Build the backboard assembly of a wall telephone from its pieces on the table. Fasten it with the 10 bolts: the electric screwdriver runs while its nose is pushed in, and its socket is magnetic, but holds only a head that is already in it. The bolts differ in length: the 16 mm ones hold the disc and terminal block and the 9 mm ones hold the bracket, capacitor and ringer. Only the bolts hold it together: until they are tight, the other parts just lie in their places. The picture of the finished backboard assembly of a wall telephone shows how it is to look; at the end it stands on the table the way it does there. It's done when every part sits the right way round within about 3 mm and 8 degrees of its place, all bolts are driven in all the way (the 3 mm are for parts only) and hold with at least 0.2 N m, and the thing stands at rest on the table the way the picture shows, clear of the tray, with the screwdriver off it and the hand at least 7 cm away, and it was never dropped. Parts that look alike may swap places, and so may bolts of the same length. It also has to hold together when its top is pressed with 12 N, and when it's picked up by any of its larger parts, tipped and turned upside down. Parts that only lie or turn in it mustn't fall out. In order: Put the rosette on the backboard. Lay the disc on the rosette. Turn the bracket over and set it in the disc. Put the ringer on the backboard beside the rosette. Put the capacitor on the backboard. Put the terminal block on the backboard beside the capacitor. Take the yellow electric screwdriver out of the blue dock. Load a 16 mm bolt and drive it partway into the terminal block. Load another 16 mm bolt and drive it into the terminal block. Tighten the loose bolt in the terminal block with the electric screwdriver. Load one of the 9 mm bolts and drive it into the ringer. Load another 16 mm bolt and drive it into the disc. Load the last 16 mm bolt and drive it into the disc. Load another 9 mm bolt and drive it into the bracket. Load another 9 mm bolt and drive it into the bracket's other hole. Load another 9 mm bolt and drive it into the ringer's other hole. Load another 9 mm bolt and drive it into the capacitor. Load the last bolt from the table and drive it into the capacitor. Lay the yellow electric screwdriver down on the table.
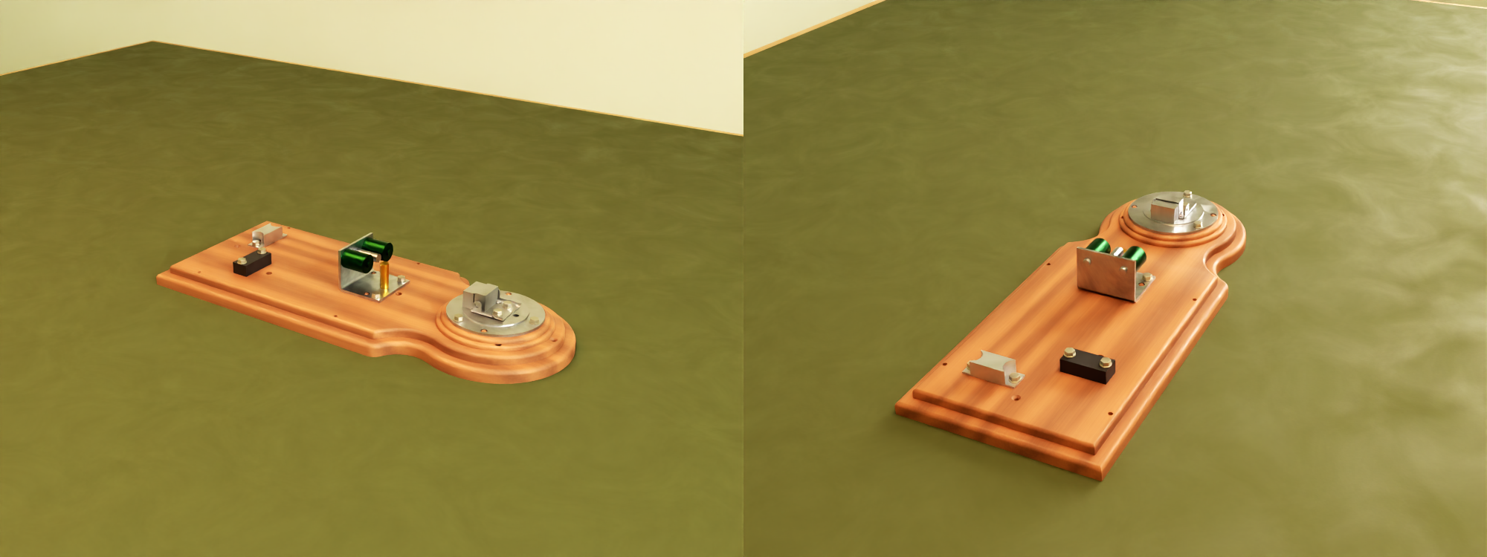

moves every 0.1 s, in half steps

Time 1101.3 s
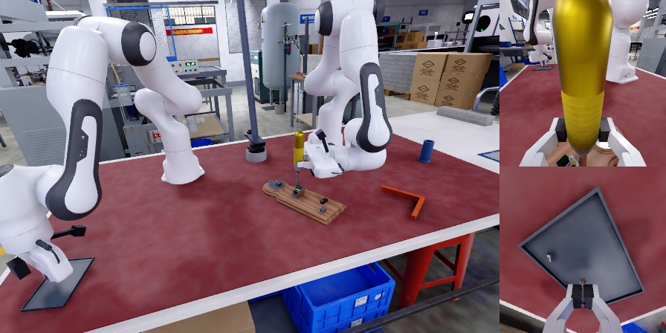C526 R368623362500600500588500453003e410494436 L534593449400499499499500600033e583483495

R500494500500500500509
hold
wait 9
R502500500
R508500504502502496500
R521496509504504492500
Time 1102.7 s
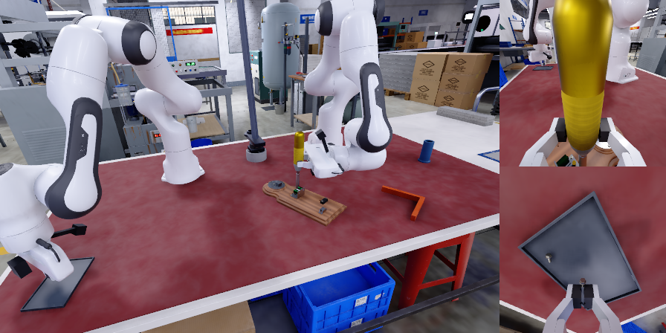C526 R369623362501600500588499453003e410493436 L534593449400499499499500600033e583483495

R539494520505508486500
R562492528507512478500
R582492537510516471500
R595486541514518465500
R601484542516518463500
